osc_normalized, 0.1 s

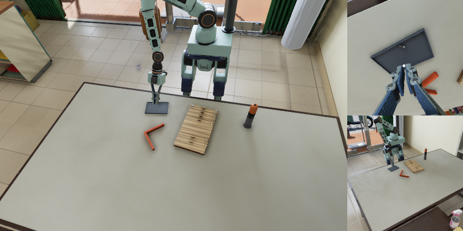R 422 -252 61, 48 -4 -88, 9 100 0, 6. Base. Camera 1201 130 1025, -57 -20 -80, -23 97 -8

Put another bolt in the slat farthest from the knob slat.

[0.014, 0.008, 0.021, 0.013, 0.086, -0.011, 0.92, 0.000, 0.000, 0.000]
